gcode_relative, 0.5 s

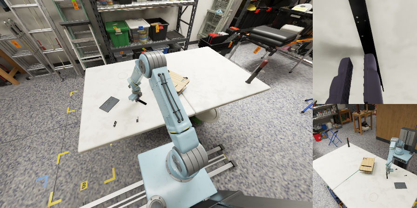R 611 108 29, 1 1 -100, 60 -80 0, 16. Base. Camera 11 159 695, 59 -21 -78, -34 -94 0

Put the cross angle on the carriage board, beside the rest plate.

G91 G1 X1.8 Y-1.8 Z-4.8
